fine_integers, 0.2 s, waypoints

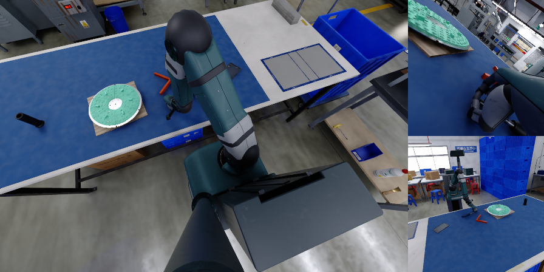R 504 202 -1, 17 16 -97, 94 27 21, 0, tips 18 41 106, 20 53 107, 7 45 63. Base. Camera -7 155 716, 34 -12 -93, -33 -95 0
50361,20208,-91,18420,24682,3542,0,1802,4060,10569,1954,5309,10711,662,4475,6294,0,0,0

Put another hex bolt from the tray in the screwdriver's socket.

50493,20598,-102,18413,24702,3560,19,1899,4754,10170,2037,4748,10386,662,4460,6313,-1,0,-1
